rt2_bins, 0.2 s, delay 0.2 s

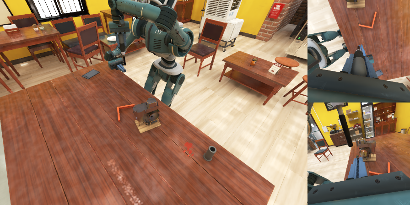R 383 -15 238, 0 99 -15, 100 0 1, 3. L 375 4 430, 1 1 -100, 87 -50 0, 30. Base. Camera 802 780 766, -48 -53 -70, -75 66 1

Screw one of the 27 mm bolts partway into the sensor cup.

0 128 130 130 129 129 128 255 128 128 128 128 128 128 254 128 128 128
